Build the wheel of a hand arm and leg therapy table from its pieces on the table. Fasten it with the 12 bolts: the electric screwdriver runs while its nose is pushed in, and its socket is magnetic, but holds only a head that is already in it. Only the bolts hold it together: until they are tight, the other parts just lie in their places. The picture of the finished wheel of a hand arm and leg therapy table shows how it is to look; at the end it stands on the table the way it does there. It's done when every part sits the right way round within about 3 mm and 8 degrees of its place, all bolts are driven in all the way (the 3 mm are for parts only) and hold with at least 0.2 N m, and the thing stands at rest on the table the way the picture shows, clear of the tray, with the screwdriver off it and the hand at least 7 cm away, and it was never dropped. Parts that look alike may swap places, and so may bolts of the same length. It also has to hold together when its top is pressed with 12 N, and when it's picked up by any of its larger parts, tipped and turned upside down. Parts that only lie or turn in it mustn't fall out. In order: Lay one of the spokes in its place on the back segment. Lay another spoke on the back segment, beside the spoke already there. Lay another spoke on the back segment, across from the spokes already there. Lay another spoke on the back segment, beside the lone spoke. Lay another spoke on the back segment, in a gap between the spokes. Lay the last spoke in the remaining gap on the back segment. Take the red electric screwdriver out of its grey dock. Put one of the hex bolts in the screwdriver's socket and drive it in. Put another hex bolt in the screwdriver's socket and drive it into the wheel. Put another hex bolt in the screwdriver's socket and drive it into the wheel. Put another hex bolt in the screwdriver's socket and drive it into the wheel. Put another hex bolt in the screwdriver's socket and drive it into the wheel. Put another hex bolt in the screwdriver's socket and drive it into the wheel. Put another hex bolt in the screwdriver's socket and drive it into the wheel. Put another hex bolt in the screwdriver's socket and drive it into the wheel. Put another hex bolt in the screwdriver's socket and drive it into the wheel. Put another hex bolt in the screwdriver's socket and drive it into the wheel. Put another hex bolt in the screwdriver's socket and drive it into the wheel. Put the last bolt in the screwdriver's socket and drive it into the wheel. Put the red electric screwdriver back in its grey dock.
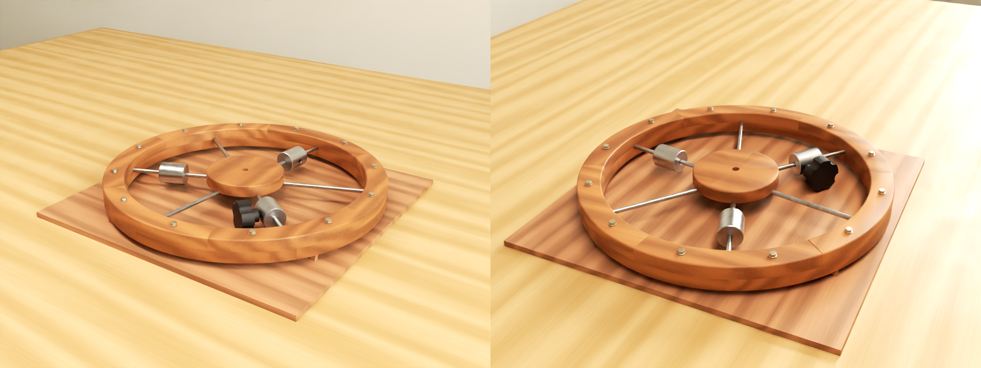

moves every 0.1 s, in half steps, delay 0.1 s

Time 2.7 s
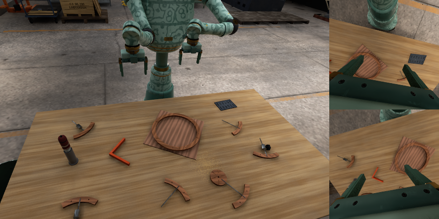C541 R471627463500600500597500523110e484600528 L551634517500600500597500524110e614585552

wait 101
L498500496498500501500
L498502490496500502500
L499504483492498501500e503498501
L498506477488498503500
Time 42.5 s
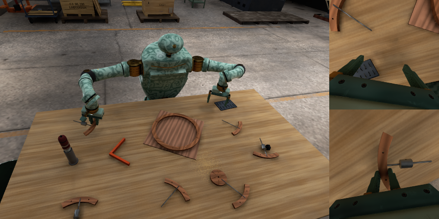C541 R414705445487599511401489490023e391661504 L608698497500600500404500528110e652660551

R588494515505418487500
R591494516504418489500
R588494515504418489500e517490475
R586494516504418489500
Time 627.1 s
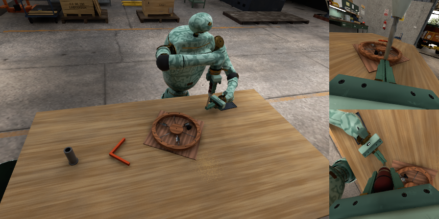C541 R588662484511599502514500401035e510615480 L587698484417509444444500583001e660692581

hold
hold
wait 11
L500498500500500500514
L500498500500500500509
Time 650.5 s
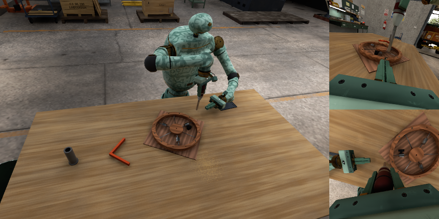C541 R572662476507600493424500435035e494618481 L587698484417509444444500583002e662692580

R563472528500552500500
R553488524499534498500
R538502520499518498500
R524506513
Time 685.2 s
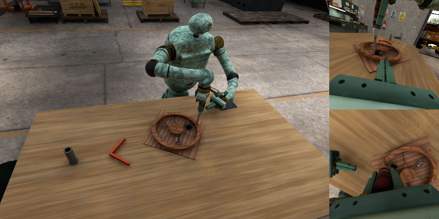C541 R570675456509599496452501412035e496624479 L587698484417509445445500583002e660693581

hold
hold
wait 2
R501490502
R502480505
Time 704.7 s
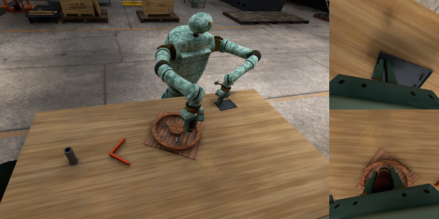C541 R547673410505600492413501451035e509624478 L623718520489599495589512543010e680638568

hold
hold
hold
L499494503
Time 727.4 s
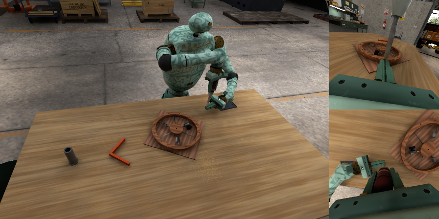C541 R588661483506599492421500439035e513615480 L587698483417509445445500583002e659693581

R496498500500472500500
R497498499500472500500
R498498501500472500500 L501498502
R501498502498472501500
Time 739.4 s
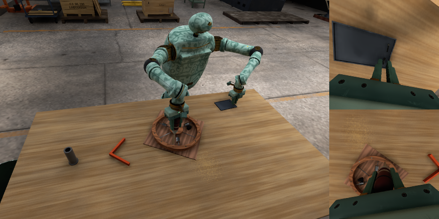C541 R528670410506599491413501451035e493623480 L652714519511599505592488537013e683633572

hold
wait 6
R500498500 L501504502
R501500497 L503510501
R502502495 L502514499
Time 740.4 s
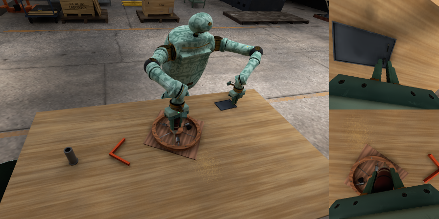C541 R528670410506599491413501451035e494623480 L652714519511599505592488537013e683633572

R501502497 L500514500
R500502500 L498510501
R501502502 L499506503
R501500502 L501502502500500500494
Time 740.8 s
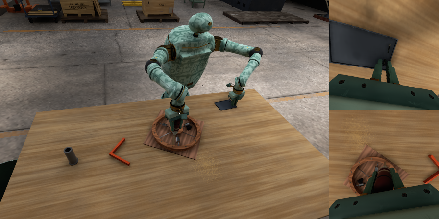C541 R528671409506599491413501451035e495624480 L652717519511599505592488537013e683635572

R499498503
hold
hold
R502498504 L498500501
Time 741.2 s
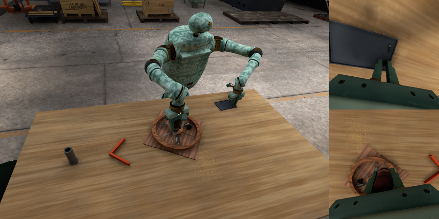C541 R528672409506599491413501451035e495624480 L652718519511599505592488537012e683635572

R501500502 L496500502
R500500500 L493498503
L490498502
L490498502
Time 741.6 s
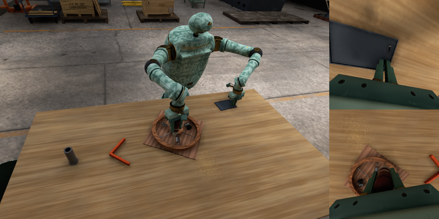C541 R529673409506599491413501451035e495624480 L651718519511599505592488537006e682635572

L492500501
L495500502500500500504
hold
hold
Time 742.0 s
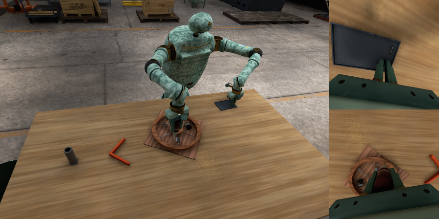C541 R529673409506599491413501451035e495624480 L650718519511599505592488537010e682635571

hold
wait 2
L498498501
L499494503
L499490503
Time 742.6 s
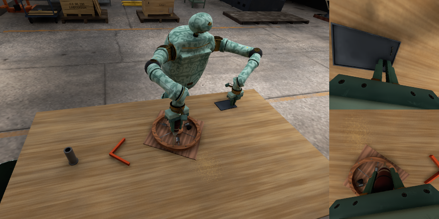C541 R529673409506599491413501451035e495624480 L649718519511599505592488537010e682635571

L501488502
L501490502
hold
hold
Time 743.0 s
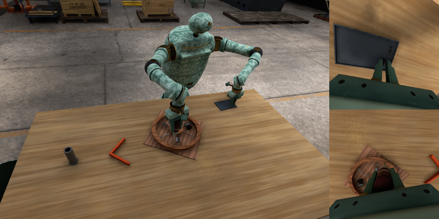C541 R529673409506599491413501451035e495624480 L649716520511599505592488537010e682634571

hold
hold
hold
hold
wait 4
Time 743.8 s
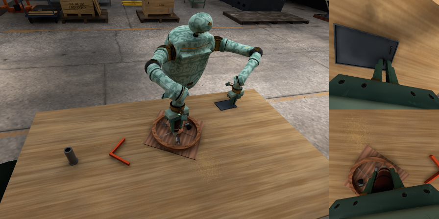C541 R529673409506599491413501451035e495624480 L650716520511599505592488537010e682634571

hold
hold
hold
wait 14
R499498503 L500500500497500503500
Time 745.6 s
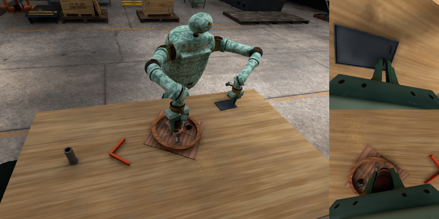C541 R529673409506599491413501451035e495624480 L650716520511599505592488537010e682634571

R499506503 L500500496495500509500
R499510503 L503502492495500513500
R500512500 L505508491493500514500
R500510500 L504510494495500513500
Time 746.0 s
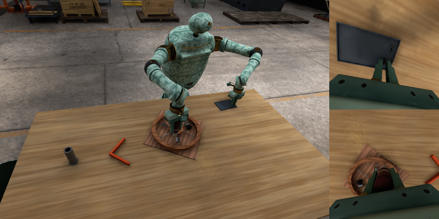C541 R529675409506599491413501451035e494626480 L650717518503600501593497538010e684636575

R501508502 L502508499
R500510500 L500506500
R502508499501500502500 L499504498
R502506499502500504500 L499504498500500500490
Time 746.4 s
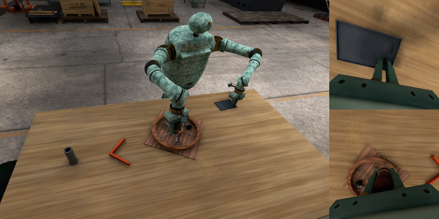C541 R529676409505599491413500451035e495626479 L650718518500600500593500537010e685638576

R502506504499500503500
R498506505497500499500
R495506504498500496500
R494506501500500496500
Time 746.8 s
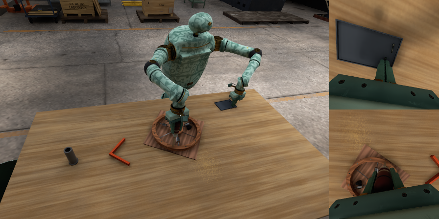C541 R529676410505599489413499451035e494626480 L650718517500600500593500537002e685638575

R495506498501500497500
R494506496503500497500
R498506495504500498500
R499506494505500502500
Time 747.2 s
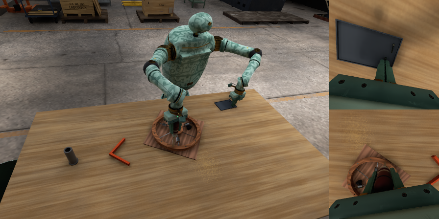C541 R528676409508599491413502451035e493627480 L650718517500600500593500537002e685638575

R503506497502500505500
R504506500
R503506503500500504500
R502506504497500503500
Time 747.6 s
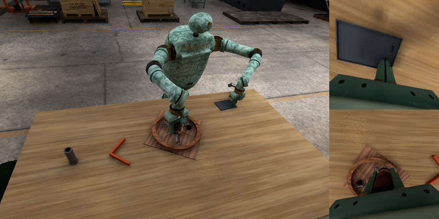C541 R529676409505600492413501451035e496626479 L650718517500600500593500537002e685638575

R499506503498500501500
R496506502499500498500
hold
hold
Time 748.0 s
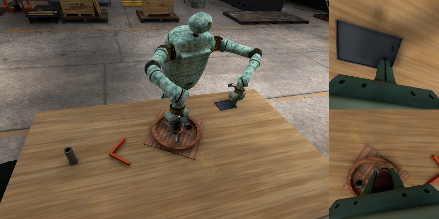C541 R529676409506599491413500451035e495626479 L650718517500600500593500537002e685638575

hold
hold
hold
hold
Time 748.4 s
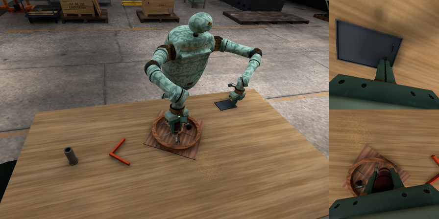C541 R529676409506599491413500451035e494626479 L650718517500600500593500537002e685638575

hold
R498506501 L500496500
L499490498
R498506501 L491480495498494505500
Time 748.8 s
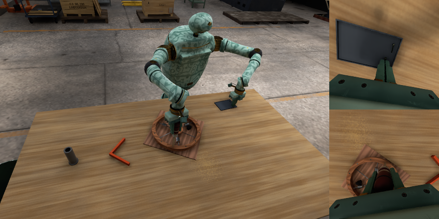C541 R529676409506599491413500451035e494626479 L650717517500600500593500538002e685637575

L479474492496486511500
L464476483491476519500
L452482476489466529500
L445484470488458536500
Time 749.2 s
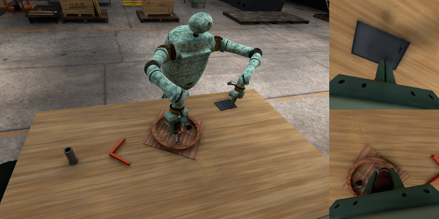C541 R529676409506599491413500451035e494626479 L645713514489599495586512550002e686638577

L441486467487454539500
R498508501 L439488466490452542500
L435490468492452545500
L437490467496456548500
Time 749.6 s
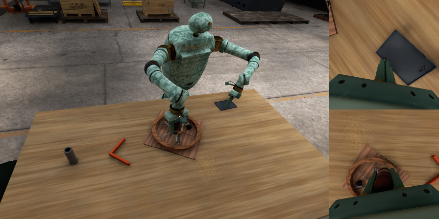C541 R529677409506599491413500451035e494627479 L630710507462590478552541575002e686649580

L437488467499458551500
L439486466502458552500
L437484467504460553500
L437484467505464555500
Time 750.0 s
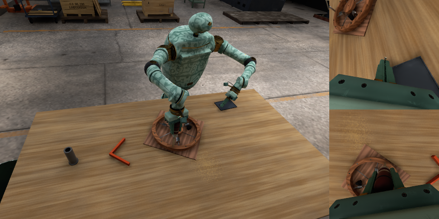C541 R529677409506599491413500451035e494627479 L618707500443574465514551585002e685658582

L438486469508468556500
R498508501 L440486470510470557500
L440484470513472558500
R498508501 L439482468514476560500
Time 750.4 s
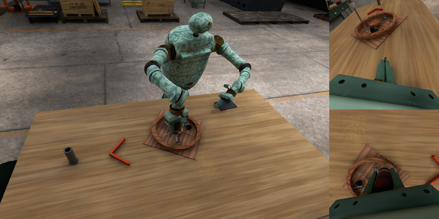C541 R529677409506599491413500451035e494627479 L604704493425546453470539587002e678675583

L439480466515480561500
L442482469516484559500
L448484473515486552500
L458488480512490541500
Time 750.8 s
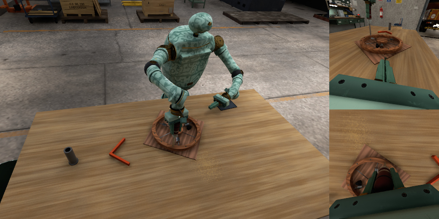C541 R529677409506599491413500451035e494627479 L593700487417521448450513585002e668686582

L472492486506494528500
L486496493503496516500
R500508500
hold
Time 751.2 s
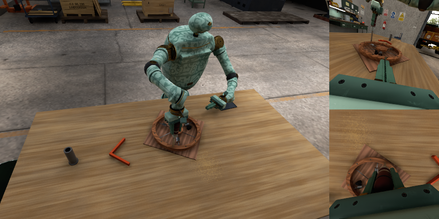C541 R529677409506599491413500451035e494627479 L588699484417508445444500583002e660693582

L498500501
hold
R499506503
hold
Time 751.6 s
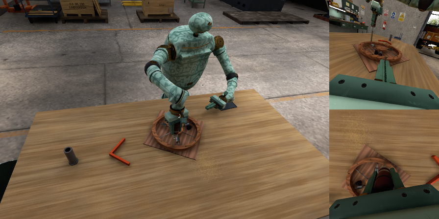C541 R529677409505599491413500451035e494627479 L588699484417508445444500583002e660693582

hold
hold
hold
hold
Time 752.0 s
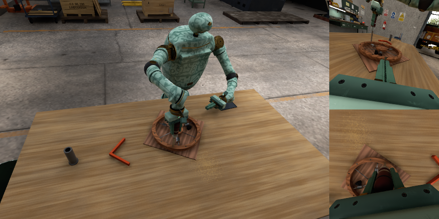C541 R529677409506599490413500451035e494627480 L588699484417508445445500583002e660693582

R498508501
hold
hold
hold
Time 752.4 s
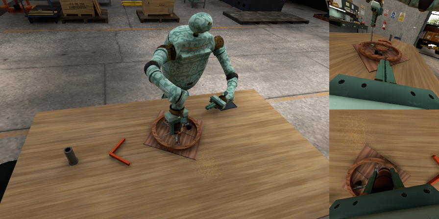C541 R529677409506599491413500451035e494627479 L588699484417508445445500583002e660693582

hold
hold
hold
hold
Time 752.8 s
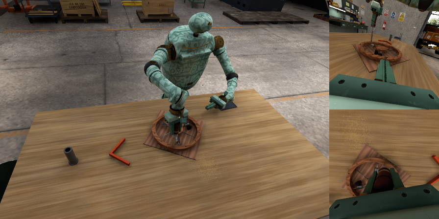C541 R529677409506599491413500451035e494627479 L588699484417508445445500583002e660693582

hold
hold
hold
hold
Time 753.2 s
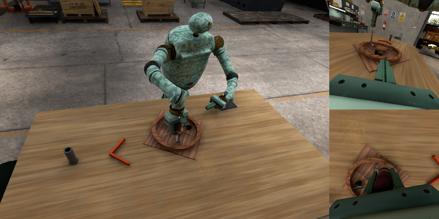C541 R529677409506599491413500451035e494627479 L588699484417508445445500583002e660693582

hold
hold
hold
hold
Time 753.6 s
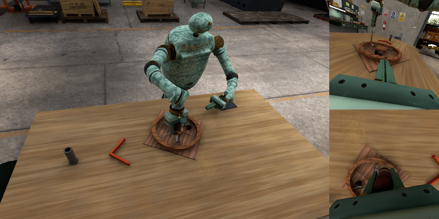C541 R529677409506599491413500451035e494627479 L588699484417508445445500583002e660693582

hold
hold
R501504502
R501498502500498500500
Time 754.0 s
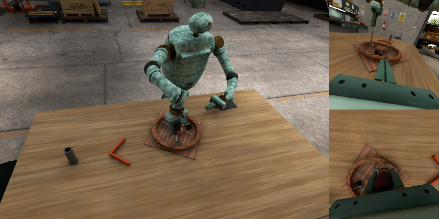C541 R529677409506599491413500451035e494627479 L588699484417508445445500583002e660693582

R498494501500496500500
R498490501502494499500
R498486501
hold
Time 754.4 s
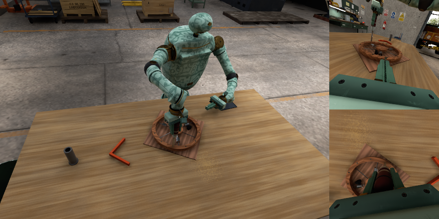C541 R528676409506599492414501448035e494626479 L588699484417508445445500583002e660693581

hold
hold
R501496502
hold
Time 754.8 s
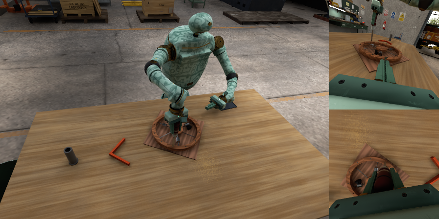C541 R528676409506599492414501448035e494626479 L588699484417508445445500583002e660693582

hold
R501490502
R502482505
R511470515
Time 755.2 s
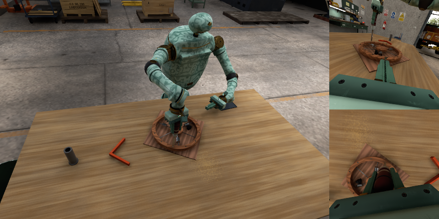C541 R529674409506599491414501448035e494625480 L588699484417508445445500583002e660693582

R521462528
R537464543500504500500
R552470557500506500500
R558478570500506500500
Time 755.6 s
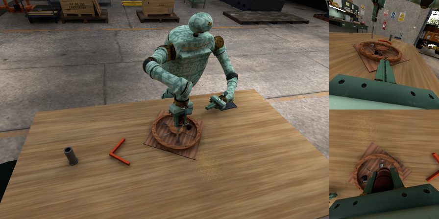C541 R537667418506599491413500450035e491622481 L588699484417508445445500583002e660693582

R557482577500506500500
R561482580502506499500
R562482579502506499500
R562482579502506499500
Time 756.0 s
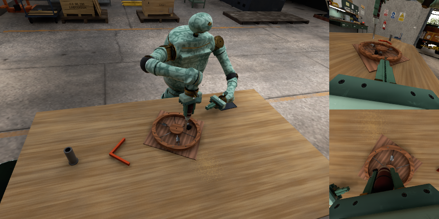C541 R548664432505599490411500454035e488620482 L588699484417508445445500583002e660693582

R561482582502506499500e513484500
R561484582502506499500 Le504498498
R564486583500506500500e528488494
R566490578501506502500
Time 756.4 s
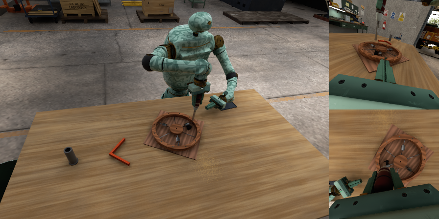C541 R562661452505599490409500459035e493618482 L587699484417509445444500583002e660693581

R568478577502506499500
R561476580502506499500
R556480580500504500500
R555486572500504500500
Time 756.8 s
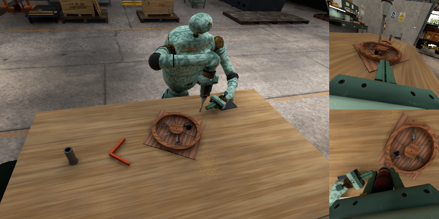C541 R576657469504599490407500463035e503614481 L588699484417508445445500583002e660693581

R554490566500504500500
R545500556502504499500
R536510545
R524512529
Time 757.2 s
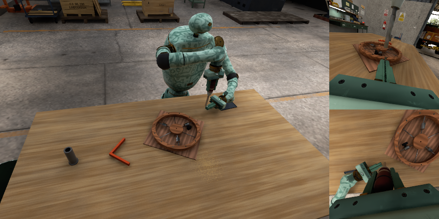C541 R585657480503599490406500465035e511613480 L588699484417508445445500583002e660693581

R514508516
R506502508
hold
hold
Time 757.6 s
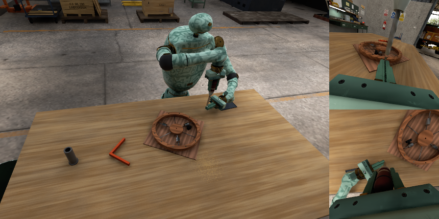C541 R588659483504599491406500465035e515615480 L588699484417508445445500583002e660693581

L500498500
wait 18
R501500502
R503504501
R503506501
